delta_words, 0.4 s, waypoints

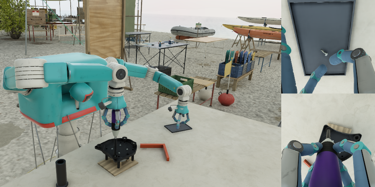R -81 430 879, 1 100 -1, -26 1 96, 28, tips 0 -22 120, 20 0 119, 0 19 119, -21 0 120. L 280 649 1381, -1 100 0, -94 -1 35, 11, tips 0 12 111, 93 0 111, 0 -12 111, -96 0 109. Base. Camera 675, 1 32 95, 100 -5 0

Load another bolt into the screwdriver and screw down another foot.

R down 2 tipaway 0 close 15t500524485i466496473m498469478r535496474 L down 1 close 1t500500500i503500497m500500500r500500500 B500500500
